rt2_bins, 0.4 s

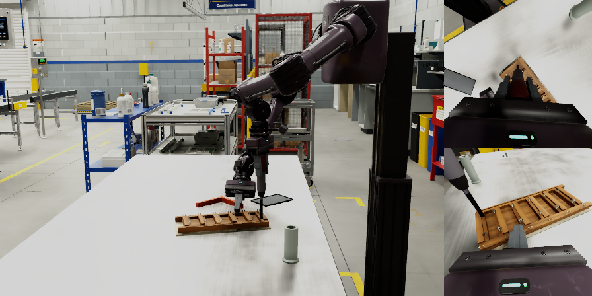R 437 73 801, 8 85 -51, 100 -9 1, 0. L 348 144 955, -7 3 -100, 50 87 0, 34. Base. Camera 343 1708 1336, 9 -98 -19, -100 -9 -1

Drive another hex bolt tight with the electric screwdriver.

0 128 128 128 128 128 128 255 128 128 139 128 128 128 255 128 128 128
